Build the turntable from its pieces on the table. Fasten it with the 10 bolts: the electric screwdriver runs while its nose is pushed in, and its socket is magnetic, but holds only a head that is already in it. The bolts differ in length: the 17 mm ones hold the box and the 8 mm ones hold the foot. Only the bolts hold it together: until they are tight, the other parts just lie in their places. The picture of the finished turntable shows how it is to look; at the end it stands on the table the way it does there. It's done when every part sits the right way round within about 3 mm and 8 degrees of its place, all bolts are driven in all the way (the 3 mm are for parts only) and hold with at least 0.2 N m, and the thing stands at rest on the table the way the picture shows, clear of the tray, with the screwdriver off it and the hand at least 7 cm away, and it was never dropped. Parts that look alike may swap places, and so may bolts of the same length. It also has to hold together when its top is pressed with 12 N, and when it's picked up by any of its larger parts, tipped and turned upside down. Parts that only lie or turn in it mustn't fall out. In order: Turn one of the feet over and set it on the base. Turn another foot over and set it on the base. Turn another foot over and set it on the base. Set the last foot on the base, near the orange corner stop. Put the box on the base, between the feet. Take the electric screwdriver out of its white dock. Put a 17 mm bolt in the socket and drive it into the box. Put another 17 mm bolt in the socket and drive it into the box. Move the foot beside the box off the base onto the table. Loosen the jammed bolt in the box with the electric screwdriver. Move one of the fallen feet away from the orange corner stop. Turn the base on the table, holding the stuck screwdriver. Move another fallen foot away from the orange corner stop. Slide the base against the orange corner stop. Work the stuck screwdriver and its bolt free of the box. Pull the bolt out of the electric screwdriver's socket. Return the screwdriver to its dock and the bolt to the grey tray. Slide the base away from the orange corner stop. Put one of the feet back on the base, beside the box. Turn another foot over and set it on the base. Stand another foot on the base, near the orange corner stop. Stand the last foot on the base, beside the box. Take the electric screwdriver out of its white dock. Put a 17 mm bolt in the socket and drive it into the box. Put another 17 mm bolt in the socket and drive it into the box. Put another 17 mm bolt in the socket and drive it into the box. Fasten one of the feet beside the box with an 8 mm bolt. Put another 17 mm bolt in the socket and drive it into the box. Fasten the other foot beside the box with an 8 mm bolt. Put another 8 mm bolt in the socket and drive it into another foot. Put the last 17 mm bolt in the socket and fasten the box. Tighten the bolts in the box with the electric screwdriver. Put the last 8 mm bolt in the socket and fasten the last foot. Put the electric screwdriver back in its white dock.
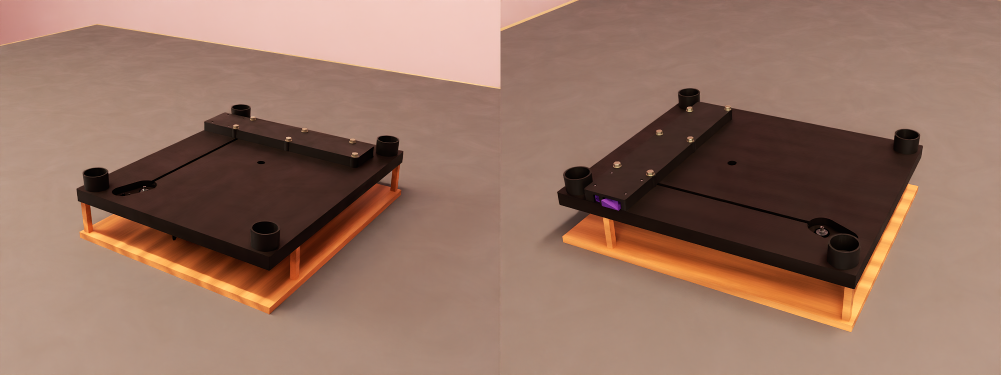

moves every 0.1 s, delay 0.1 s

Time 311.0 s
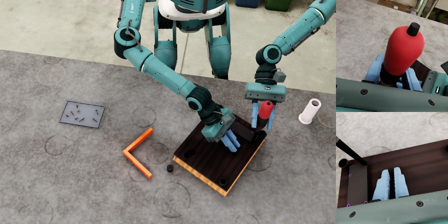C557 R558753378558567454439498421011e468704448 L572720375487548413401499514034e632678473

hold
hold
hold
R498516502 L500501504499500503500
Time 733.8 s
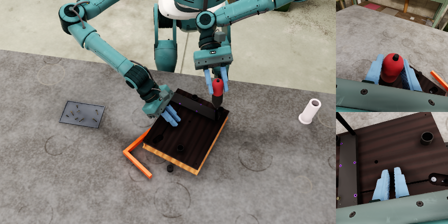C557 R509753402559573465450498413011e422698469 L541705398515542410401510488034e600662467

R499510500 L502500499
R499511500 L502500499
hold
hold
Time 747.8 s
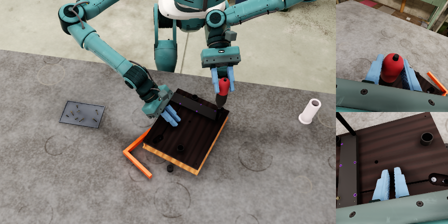C557 R509753402560571464450498413011e422699469 L545705398509542410400501490034e608664468

L508500497500498500500
L508500498
L508500498
L508500498500499500500
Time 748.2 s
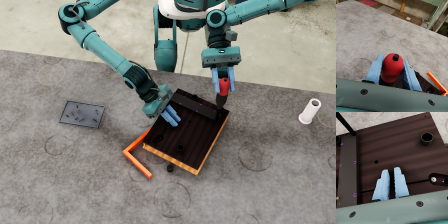C557 R509753402560571464450498413011e422699469 L545705398509542410400500490034e609664468

hold
hold
R499524500 L507501497
hold
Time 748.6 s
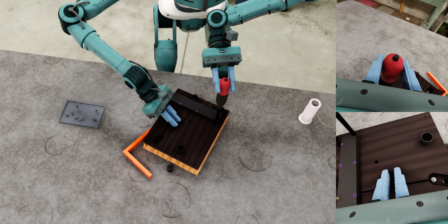C557 R509753402560571464450498413011e422699469 L546705398508542410400500491034e609664468

hold
hold
hold
hold
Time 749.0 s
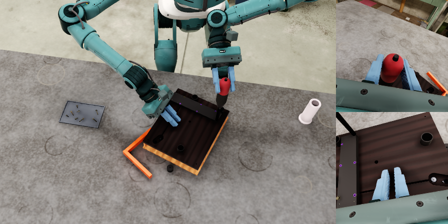C557 R509753402560571463450498413011e422699469 L545705398508542410400500491034e609664468

hold
hold
hold
hold
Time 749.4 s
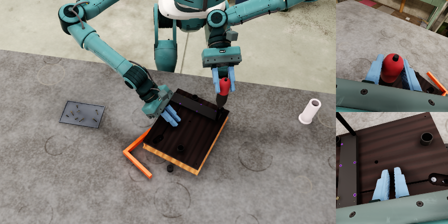C557 R509753402561571463450498413011e422699469 L545705398508542410400500491034e609664468

hold
L508501498
hold
R499525500 L509500498
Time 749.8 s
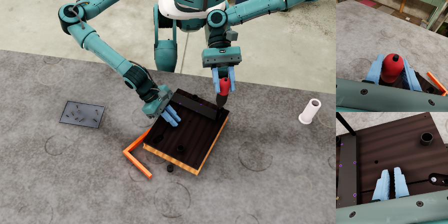C557 R509753402561571463450498413011e422699469 L546705398508542410400500491034e609664468

L509500498501498500500
R499526500 L510500498
hold
hold
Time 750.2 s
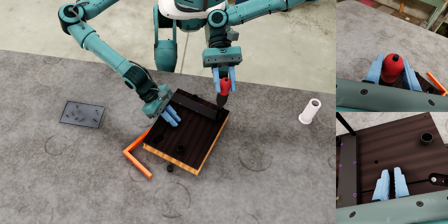C557 R509753402561571463450498413011e422699469 L546705398508542410400499491034e610664468

hold
hold
hold
hold
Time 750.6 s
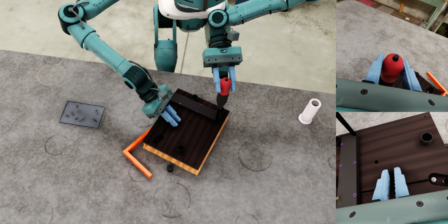C557 R509753402561571463450498413011e422699469 L546705398508542410400499491034e610664468

hold
hold
hold
hold
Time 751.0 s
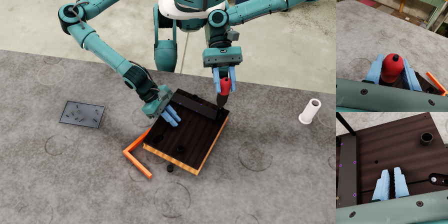C557 R509753402561570463450498413011e422700469 L546705398508542410400499491034e610664468

hold
hold
hold
hold
